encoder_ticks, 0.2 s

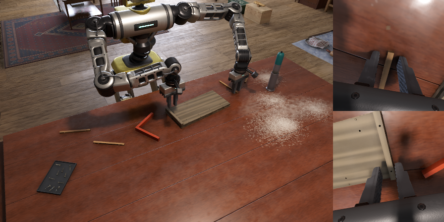R joints 64 13 -78 101 66 -100 76, 369 12 89, 0 0 -100, 12 -99 0, 22. L joints 46 85 -74 107 77 -64 35, 329 429 15, 0 0 -100, 18 -98 0, 30. Torso joints 387. Base. Camera 1241 -427 880, -69 32 -65, 43 90 -1
2780,2192,1160,3195,2799,911,2916,22,2570,3015,1203,3266,2928,1316,2445,30,387,0,0,2048

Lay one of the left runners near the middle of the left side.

2780,2192,1160,3195,2798,911,2916,22,2567,3012,1201,3263,2923,1321,2449,30,387,0,0,2048
